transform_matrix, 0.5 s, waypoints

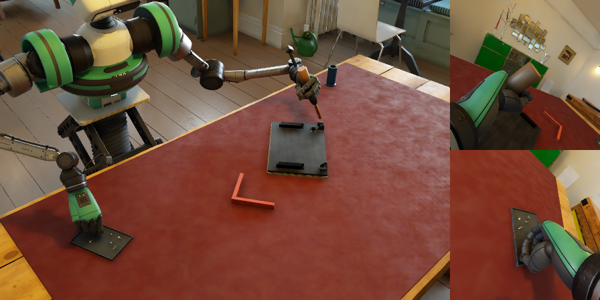R 447 -306 760, -1 0 -100, 99 -17 -1, 0, tips 17 41 107, 19 50 108, 6 44 65, -10 42 58, -22 41 52. L 513 473 953, 35 -91 -23, -90 -26 -34, 0, tips 14 -47 121, 23 -43 123, 5 -46 123, -9 -34 66, -21 -36 66. Base. Camera 1409 -653 1720, -62 54 -58, 66 75 0
right matrix: 0.170 0.985 -0.012 0.447 0.985 -0.170 0.000 -0.306 -0.002 -0.012 -1.000 0.760; gripper: 0.000; thumb: 0.017 0.041 0.107; index: 0.019 0.050 0.108; middle: 0.006 0.044 0.065; ring: -0.010 0.042 0.058; little: -0.022 0.041 0.052
left matrix: -0.246 -0.904 0.351 0.513 -0.324 -0.265 -0.908 0.473 0.914 -0.337 -0.228 0.953; gripper: 0.000; thumb: 0.014 -0.047 0.121; index: 0.023 -0.043 0.123; middle: 0.005 -0.046 0.123; ring: -0.009 -0.034 0.066; little: -0.021 -0.036 0.066
base: 0.000 0.000 0.000

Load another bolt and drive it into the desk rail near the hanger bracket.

right matrix: 0.169 0.986 -0.006 0.447 0.986 -0.169 0.014 -0.308 0.012 -0.008 -1.000 0.789; gripper: 0.003; thumb: 0.017 0.033 0.106; index: 0.018 0.060 0.107; middle: 0.006 0.043 0.073; ring: -0.010 0.041 0.064; little: -0.021 0.040 0.057
left matrix: -0.244 -0.904 0.350 0.513 -0.330 -0.262 -0.907 0.473 0.912 -0.337 -0.235 0.954; thumb: 0.013 -0.065 0.112; index: 0.018 -0.032 0.116; middle: 0.005 -0.035 0.116; ring: -0.009 -0.037 0.061; little: -0.021 -0.040 0.058
